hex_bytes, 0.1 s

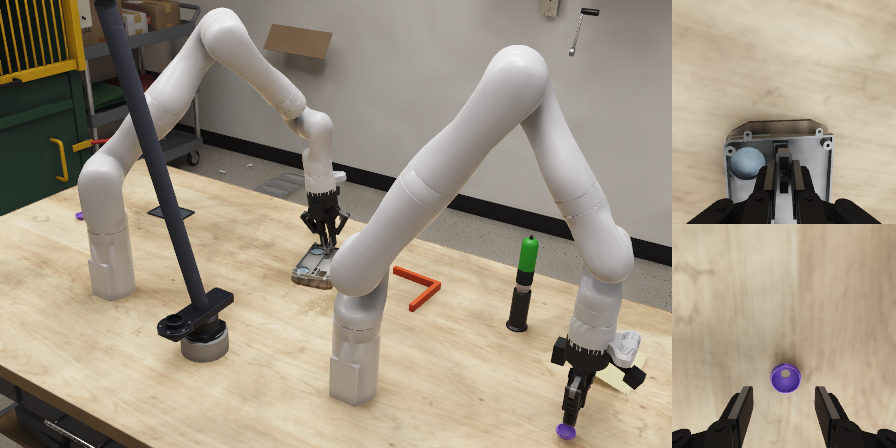R 445 842 983, 0 100 0, -53 0 -85, 52. L 0 853 1617, 14 99 1, 94 -13 -33, 12. Camera 917, 1 45 89, 100 -2 0

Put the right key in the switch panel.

8008008008008008006357FD7FB807800800800EB8
